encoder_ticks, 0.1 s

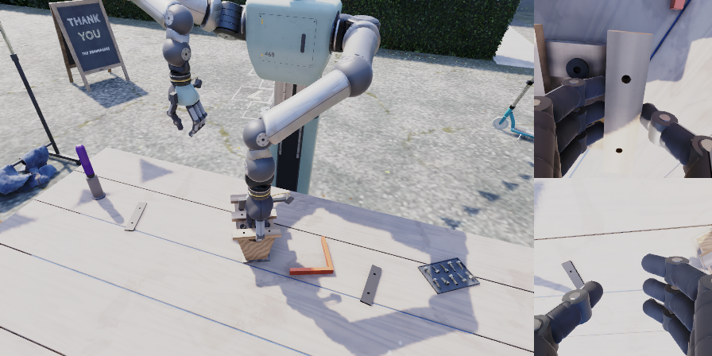R joints 123 45 -118 122 -74 17 74, 454 -224 313, 0 0 -100, 1 100 0, 34, tips 0 -27 145, 23 25 146, 0 25 146, -23 25 146. L joints 89 7 -115 57 -67 13 -11, 638 86 128, 0 -1 -100, 90 44 0, 24, tips 0 21 144, 23 -21 146, 0 -21 146, -23 -21 146. Torso joints 799. Base. Camera 1225 291 807, -75 -24 -61, -32 95 3
3446,2561,703,3439,1200,2237,2893,34,0,-27,145,23,25,146,0,25,146,-23,25,146,3064,2133,736,2701,1283,2193,1922,24,0,21,144,23,-21,146,0,-21,146,-23,-21,146,799,0,0,2048

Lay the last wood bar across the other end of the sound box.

3446,2561,703,3439,1200,2238,2893,35,0,-27,145,23,25,146,0,25,146,-23,25,147,3061,2131,734,2697,1286,2192,1921,9,0,-8,130,23,-2,139,0,-3,140,-23,-3,139,799,0,0,2048
